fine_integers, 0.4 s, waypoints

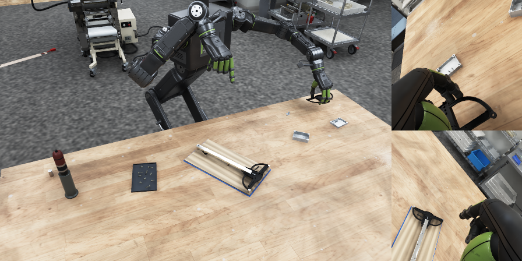R 438 -295 378, 0 0 -100, 100 0 0, 72, tips 15 -12 123, 15 106 124, 6 44 75, -10 40 66, -21 39 59. L 539 333 58, 0 0 -100, -96 27 0, 48, tips 16 -15 124, 24 -77 125, 6 -78 125, -10 -42 57, -22 -41 52. Base. Camera 1116 -1031 907, -58 53 -62, 67 74 1
43829,-29491,37788,-22232,-22167,58,7189,1510,-1231,12298,1538,10553,12377,644,4364,7472,-966,4033,6590,-2108,3888,5943,53922,33270,5849,18934,-25009,-5,4763,1552,-1503,12434,2397,-7688,12540,636,-7845,12485,-1007,-4228,5725,-2171,-4121,5206,0,0,0

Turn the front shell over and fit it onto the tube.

42551,-22602,34531,-20347,-17725,-1957,7159,1493,-1193,12310,1561,10564,12421,647,4363,7460,-983,4038,6638,-2129,3891,5975,53922,33266,5852,18929,-25009,-4,3294,1621,-2216,12404,2387,-7305,12443,628,-7498,12404,-1016,-4246,5696,-2128,-4067,5274,0,0,1
